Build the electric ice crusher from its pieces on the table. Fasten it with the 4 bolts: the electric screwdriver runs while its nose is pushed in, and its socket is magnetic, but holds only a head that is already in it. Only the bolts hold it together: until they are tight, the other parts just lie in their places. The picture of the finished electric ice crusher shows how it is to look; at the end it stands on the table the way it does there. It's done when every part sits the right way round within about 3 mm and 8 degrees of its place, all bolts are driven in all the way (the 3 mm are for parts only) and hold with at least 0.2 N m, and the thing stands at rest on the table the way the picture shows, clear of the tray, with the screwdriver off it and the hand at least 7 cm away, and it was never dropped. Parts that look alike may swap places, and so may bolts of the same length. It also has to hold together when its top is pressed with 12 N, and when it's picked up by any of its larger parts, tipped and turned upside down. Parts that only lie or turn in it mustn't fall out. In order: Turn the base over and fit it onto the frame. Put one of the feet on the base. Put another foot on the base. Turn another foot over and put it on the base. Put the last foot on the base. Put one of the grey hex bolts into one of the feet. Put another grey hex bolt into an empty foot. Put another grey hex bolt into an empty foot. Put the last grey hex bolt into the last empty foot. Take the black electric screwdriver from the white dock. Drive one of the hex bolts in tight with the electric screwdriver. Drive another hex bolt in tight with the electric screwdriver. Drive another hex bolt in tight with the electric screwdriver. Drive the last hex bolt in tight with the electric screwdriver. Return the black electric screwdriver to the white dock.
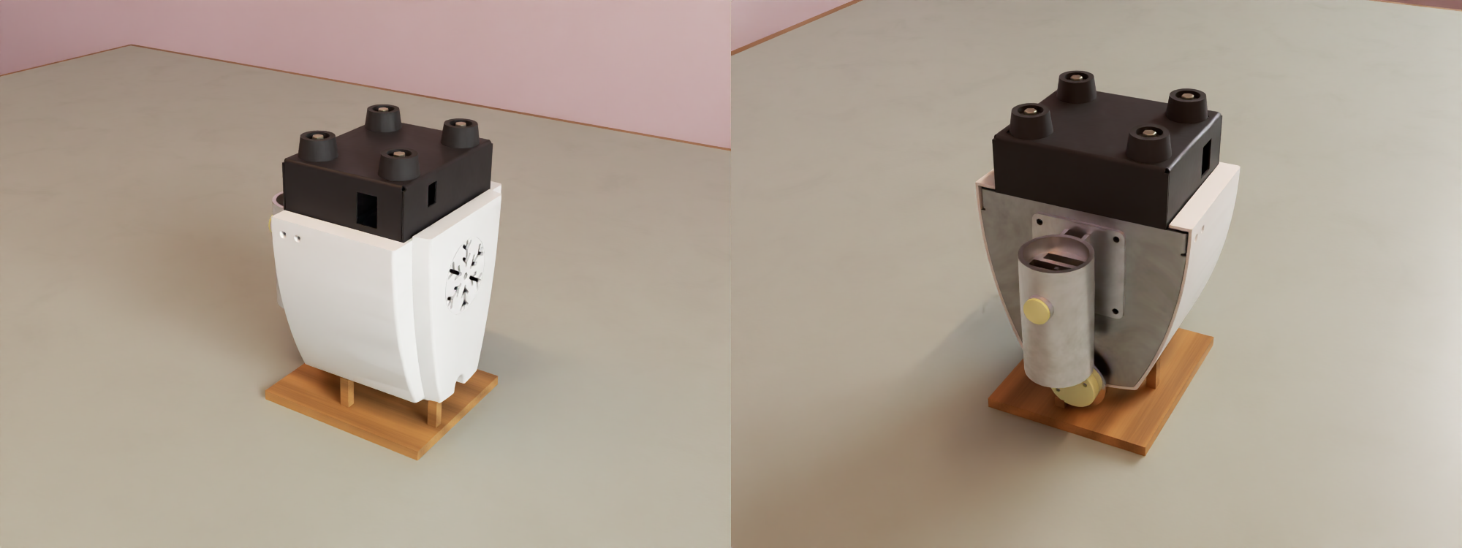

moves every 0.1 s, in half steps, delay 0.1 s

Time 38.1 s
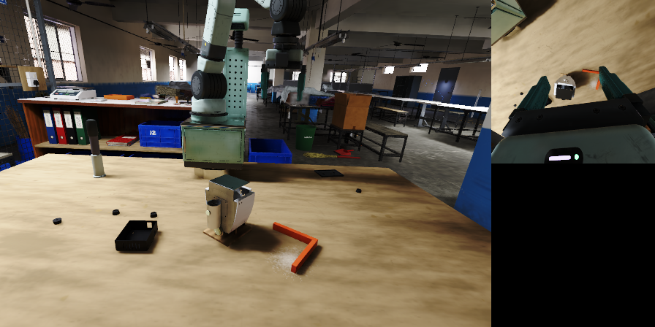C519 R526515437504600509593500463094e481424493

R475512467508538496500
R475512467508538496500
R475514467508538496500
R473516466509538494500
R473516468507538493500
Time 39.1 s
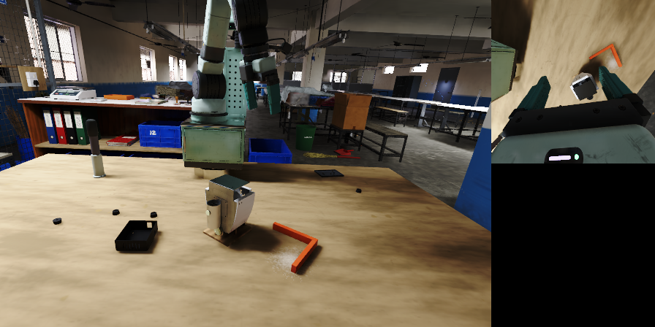C519 R512523420523596513548500412094e478427482

R468518469501536491500
R465518470503536490500
R465520470503538490500
R465520467501538491500
R467520467501538491500
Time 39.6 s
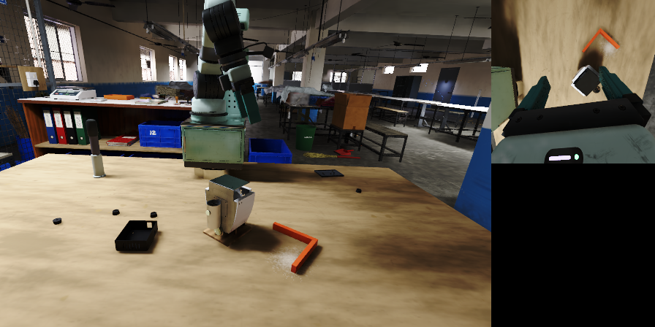C519 R503528412535594505516500401094e475429477

R466522468501538491500
R464522471500536490500
R461522472499538492500
R461522472499538492500
R461522472497536490500
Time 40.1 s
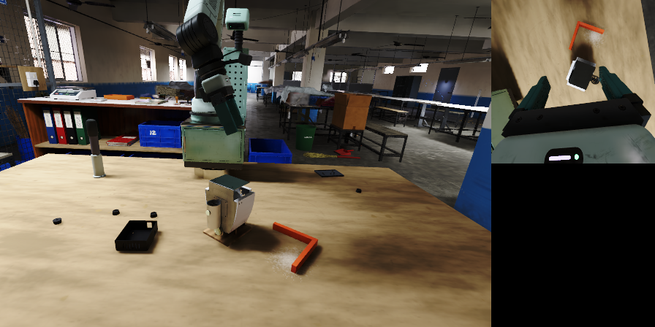C519 R494534404542590492482500402094e471430473

R457524471497538490500
R458524472497536490500
R457526474496536492500
R456526476496538492500
R456526476494538491500
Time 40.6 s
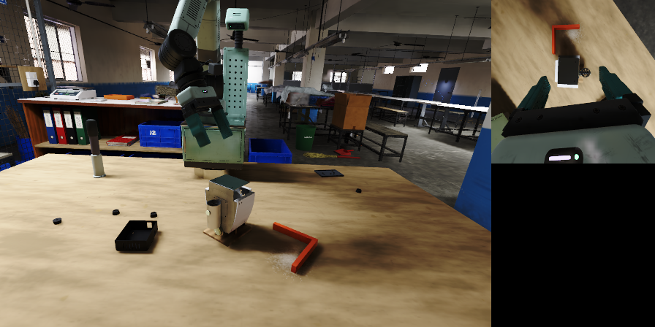C519 R483540397544586475450500413094e466432469

R452528478493538493500
R451530479493538493500
R448530480493538493500
R447532481492538494500
R446532483492536494500e484514481
